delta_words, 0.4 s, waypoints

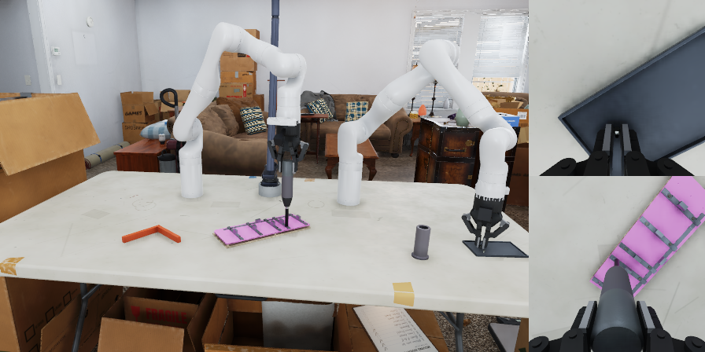R 75 312 1202, 0 100 0, -92 0 39, 37. L 661 513 1074, 0 100 0, 82 0 -58, 6. Camera 542, 0 28 96, 100 0 0

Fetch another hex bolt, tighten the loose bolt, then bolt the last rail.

R down 4 close 37 L right 0 tipaway 0 open 4
